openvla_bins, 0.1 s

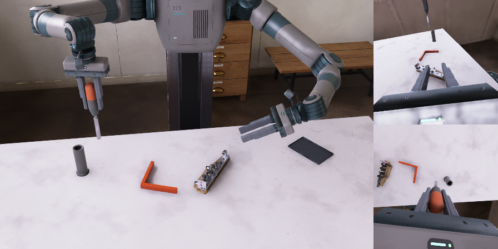R -304 -64 1369, 2 80 60, -99 -5 9, 35. L 203 35 1491, -91 36 21, -4 -57 82, 40. Base. Camera 1032, -1 -82 -57

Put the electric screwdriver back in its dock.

114 128 132 128 129 129 50 128 128 128 128 128 128 80 128 128 128
